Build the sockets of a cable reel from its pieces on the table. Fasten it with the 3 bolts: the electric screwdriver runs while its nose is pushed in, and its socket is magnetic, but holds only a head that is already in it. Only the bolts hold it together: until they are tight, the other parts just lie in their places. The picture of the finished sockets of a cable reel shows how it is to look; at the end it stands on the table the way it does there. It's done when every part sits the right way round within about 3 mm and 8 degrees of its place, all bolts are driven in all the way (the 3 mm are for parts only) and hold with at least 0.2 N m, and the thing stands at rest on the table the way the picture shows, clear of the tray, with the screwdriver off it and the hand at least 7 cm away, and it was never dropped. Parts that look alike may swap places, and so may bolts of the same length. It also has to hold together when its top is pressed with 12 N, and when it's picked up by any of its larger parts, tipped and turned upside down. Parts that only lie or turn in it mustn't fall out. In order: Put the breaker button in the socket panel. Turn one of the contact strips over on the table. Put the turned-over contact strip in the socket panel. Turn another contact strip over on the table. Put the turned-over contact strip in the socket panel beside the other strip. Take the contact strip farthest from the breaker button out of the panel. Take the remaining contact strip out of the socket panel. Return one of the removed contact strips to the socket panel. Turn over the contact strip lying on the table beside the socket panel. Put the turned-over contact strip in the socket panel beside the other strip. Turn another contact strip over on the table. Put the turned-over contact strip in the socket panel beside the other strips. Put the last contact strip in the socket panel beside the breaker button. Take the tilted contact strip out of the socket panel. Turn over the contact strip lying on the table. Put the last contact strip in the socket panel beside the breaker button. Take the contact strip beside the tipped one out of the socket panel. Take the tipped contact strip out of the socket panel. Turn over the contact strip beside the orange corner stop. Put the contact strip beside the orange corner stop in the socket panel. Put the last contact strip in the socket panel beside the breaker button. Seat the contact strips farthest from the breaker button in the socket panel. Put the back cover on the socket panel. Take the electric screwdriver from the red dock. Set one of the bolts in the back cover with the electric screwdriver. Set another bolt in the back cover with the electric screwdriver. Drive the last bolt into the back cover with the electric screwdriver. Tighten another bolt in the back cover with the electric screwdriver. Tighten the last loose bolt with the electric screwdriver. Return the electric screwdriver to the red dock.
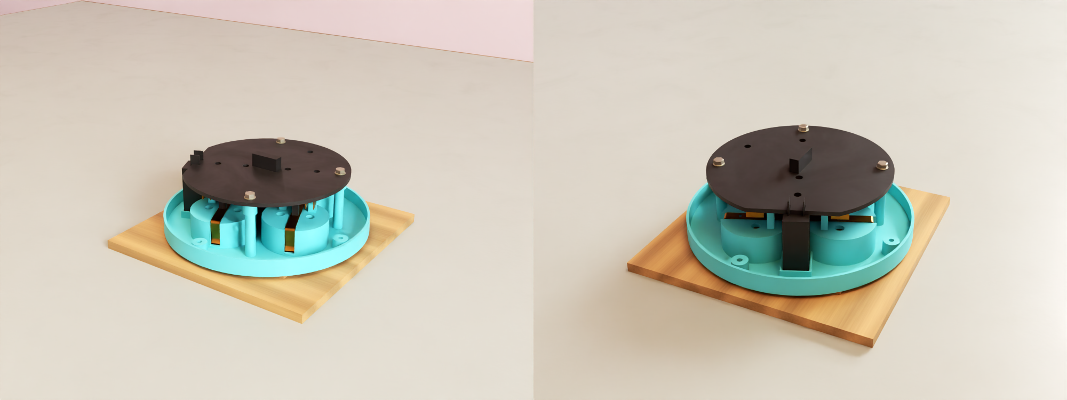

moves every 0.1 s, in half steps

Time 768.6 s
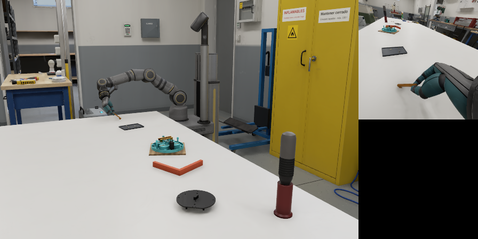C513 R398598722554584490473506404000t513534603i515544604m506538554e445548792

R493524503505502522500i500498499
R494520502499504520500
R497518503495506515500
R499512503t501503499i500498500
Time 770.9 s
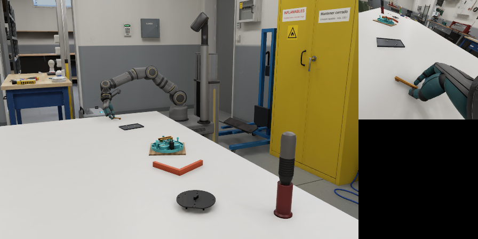C513 R396603723542590488469502405006t512526604i513552605m506537560e448544793

hold
Rt498500500i499500500
Rt498500499
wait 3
Rt501498501i500501500m500500502
Rt501503500i500497499m500500501
Rt501505499i501494498m500500498
Rt501505499
Rt500498501i499504501m499500502
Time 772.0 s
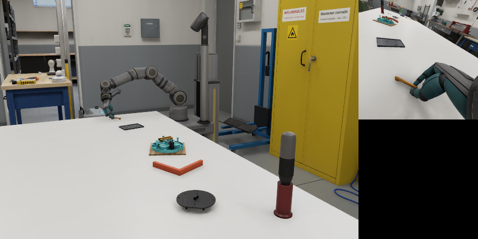C513 R396603723542590488469502405000t513529603i514547603m506537559e448544793

Ri499506502m500500502
Rm500500502
Rt500497501m500500501
hold
Rt500497500i500502500
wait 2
Ri499502501
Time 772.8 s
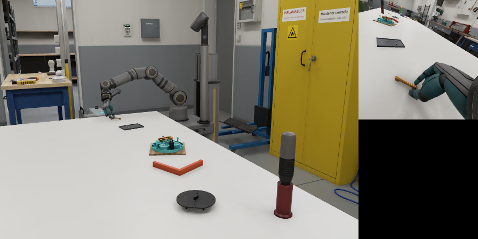C513 R396603723542590488470502405008t513524604i513553605m505537562e448544793

hold
hold
Rt500501500
hold
hold
hold
hold
hold
Ri500503500
hold
hold
hold
hold
Ri499502501
hold
hold
hold
Ri499502500
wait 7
Rt499504500i500497500
Rt500505500i501496500
Ri501495500
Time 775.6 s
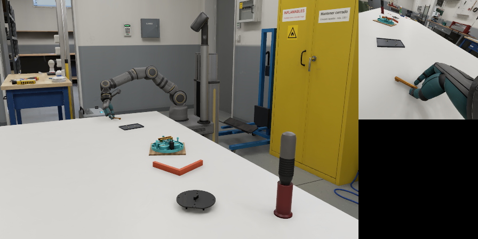C513 R396602722542590488469502405004t513528604i513552606m505537562e448544793

Rt501504499i501495499
Rt500506498i501492497m500500497
Rt500506498i501493498
hold
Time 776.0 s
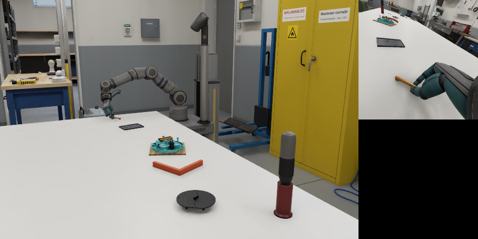C513 R396603723542590488469502405000t513532604i514546604m505537560e448544793

Rm500500497
hold
Rm500500497
hold
Rm500500498
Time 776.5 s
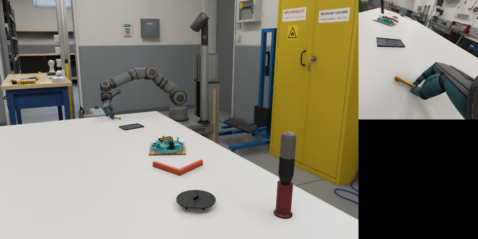C513 R396603723542590488469502405000t513532604i514546605m505537556e448544793

Rm500500498
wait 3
Rt501505499
hold
hold
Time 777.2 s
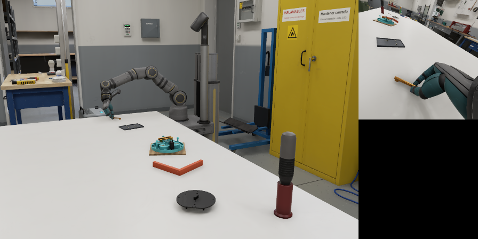C513 R396603723542590488469502405000t513532604i514546605m505537554e448544793

R500498500
R500486500i500495498
R500468500
R501446502
